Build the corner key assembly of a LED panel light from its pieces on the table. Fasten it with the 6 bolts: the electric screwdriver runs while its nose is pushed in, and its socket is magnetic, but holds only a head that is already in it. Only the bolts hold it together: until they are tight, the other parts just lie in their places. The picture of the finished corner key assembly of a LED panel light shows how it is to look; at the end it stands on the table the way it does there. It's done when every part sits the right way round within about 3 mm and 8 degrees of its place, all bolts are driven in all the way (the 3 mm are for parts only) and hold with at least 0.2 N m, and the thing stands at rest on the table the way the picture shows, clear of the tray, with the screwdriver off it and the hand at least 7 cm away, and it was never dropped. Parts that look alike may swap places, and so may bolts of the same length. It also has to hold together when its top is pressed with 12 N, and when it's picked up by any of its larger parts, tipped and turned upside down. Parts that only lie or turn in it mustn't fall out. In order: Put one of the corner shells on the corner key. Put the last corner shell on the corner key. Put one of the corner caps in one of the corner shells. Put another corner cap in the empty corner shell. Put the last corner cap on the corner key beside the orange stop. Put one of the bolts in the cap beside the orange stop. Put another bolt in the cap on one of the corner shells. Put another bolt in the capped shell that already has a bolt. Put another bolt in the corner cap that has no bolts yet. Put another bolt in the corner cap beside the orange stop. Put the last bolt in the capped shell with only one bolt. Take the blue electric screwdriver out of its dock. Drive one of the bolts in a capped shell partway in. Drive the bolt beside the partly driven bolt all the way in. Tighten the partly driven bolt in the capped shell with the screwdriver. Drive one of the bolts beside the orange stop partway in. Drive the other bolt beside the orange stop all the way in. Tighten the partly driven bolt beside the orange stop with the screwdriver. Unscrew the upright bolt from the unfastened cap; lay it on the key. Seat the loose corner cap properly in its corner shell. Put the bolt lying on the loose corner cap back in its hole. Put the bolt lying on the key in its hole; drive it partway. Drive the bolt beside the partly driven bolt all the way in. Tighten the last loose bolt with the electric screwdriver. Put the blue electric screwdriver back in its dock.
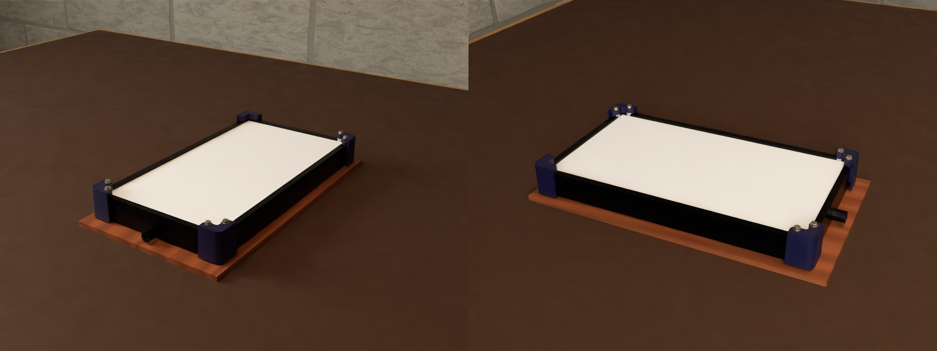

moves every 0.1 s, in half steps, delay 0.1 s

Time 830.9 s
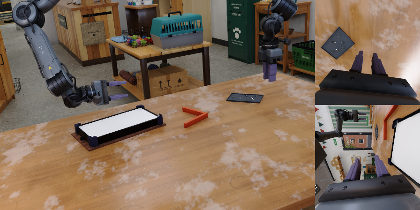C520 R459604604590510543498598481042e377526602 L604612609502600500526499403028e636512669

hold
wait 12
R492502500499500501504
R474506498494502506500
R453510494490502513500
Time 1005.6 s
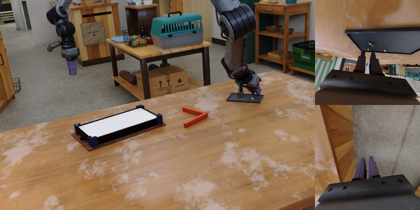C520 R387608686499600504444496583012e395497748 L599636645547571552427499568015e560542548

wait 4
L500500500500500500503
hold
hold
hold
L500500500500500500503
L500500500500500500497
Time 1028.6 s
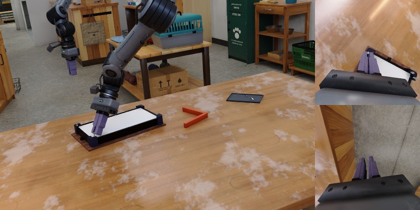C520 R387608686499600504444496583012e395497748 L432630553462579453423501563006e498527529

L501504501
hold
L499502501
L500504500
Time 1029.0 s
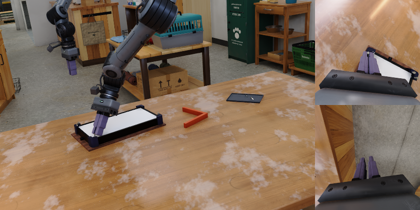C520 R387608686499600504444496583012e395497748 L432630553463580453423501563006e498527529

L500504500
L500504500
L500504500
L500504500
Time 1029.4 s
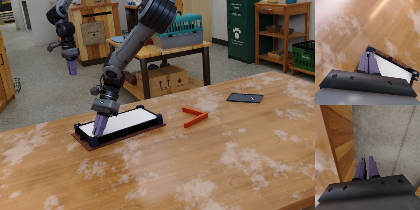C520 R387608686499600504444496583012e395497748 L432631553463580453423501563006e498527530

hold
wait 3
Le510508501
hold
hold
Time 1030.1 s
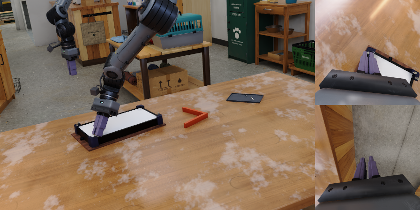C520 R387608686499600504444496583012e395497748 L432631553463580453423501563006e499528530

hold
hold
hold
hold
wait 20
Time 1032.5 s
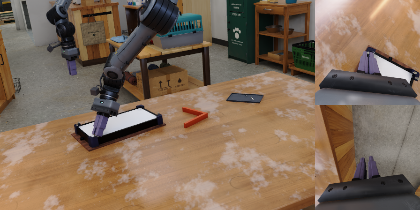C520 R387608686499600504444496583012e395497748 L432631553463580453423501563006e499528530

hold
hold
hold
hold
hold
hold
L501504501
hold
hold
L500504503
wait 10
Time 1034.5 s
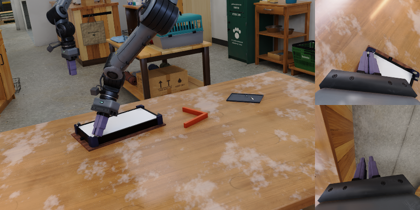C520 R387608686499600504444496583012e395497748 L432631553463580453423501563006e499528530

hold
hold
hold
hold
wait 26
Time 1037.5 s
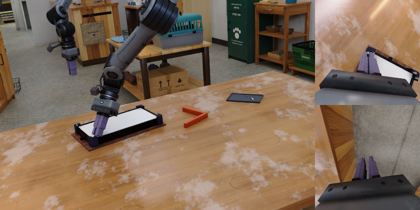C520 R387608686499600504444496583012e395497748 L432631553463580453423501563006e499528530

hold
hold
hold
hold
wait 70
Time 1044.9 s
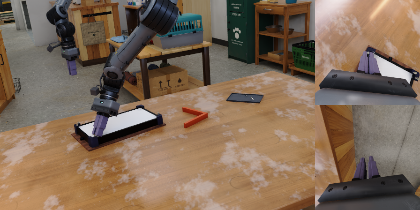C520 R387608686499600504444496583012e395497748 L432631553463580453423501563006e499528530

hold
hold
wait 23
L501502501
L500490503
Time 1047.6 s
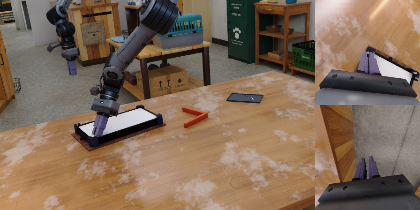C520 R387608686499600504444496583012e395497748 L432631553463580453423501563006e499528530

L500474503
L499456501
L499444501
L497440500
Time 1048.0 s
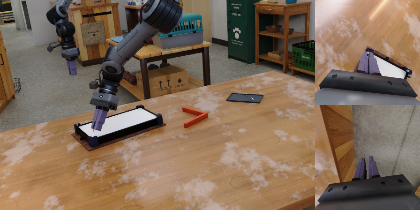C520 R387608686499600504444496583012e395497748 L432622554462580453423501564006e503527527

L497444497
L498456496
L500470497
L500486497
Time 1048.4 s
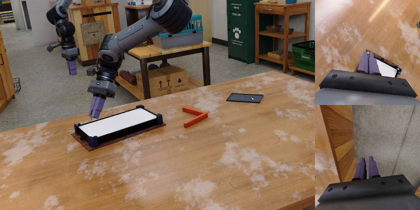C520 R387608686499600504444496583012e395497748 L432612553462580453423501564006e509528526

L500496500
hold
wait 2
B500501501
B497506510
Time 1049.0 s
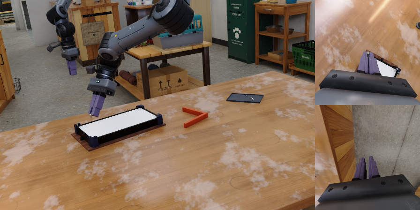C520 R387608686499600504444496582012e395497748 L432611553463580453423501563006e510528526

B492517525
B486528542
B482536555
B480541562
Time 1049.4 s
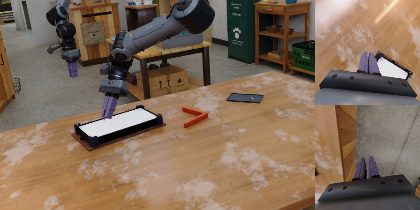C520 R394608667499600504434497575012e395497730 L454612540468580449416501554006e535528522

B480541562
B481537556
B485530546
B490520531
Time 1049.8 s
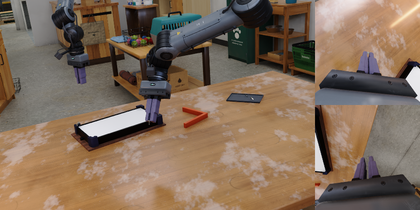C520 R410608640498600504422497563012e399497702 L491612526478580444408501539006e572528522

B496509514
hold
hold
hold
